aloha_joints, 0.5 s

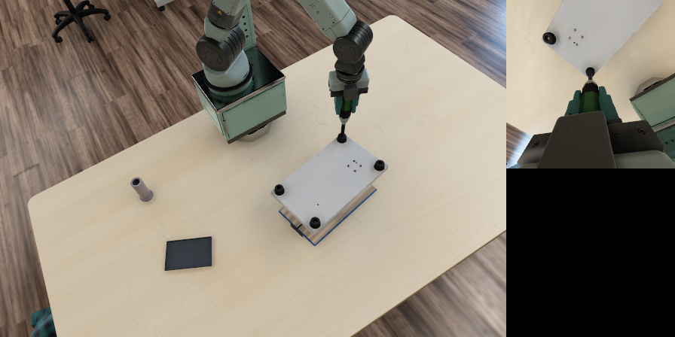R joints -32 19 -3 118 2 44 56, 350 168 283, 0 0 -100, -47 -88 0, 32. Camera 894 -322 1084, -53 18 -83, 49 86 -13
[-0.566, 0.327, -0.059, 2.054, 0.027, 0.764, 0.977, 0.34]

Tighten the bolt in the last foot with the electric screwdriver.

[-0.564, 0.334, -0.058, 2.059, 0.030, 0.753, 0.976, 0.00]
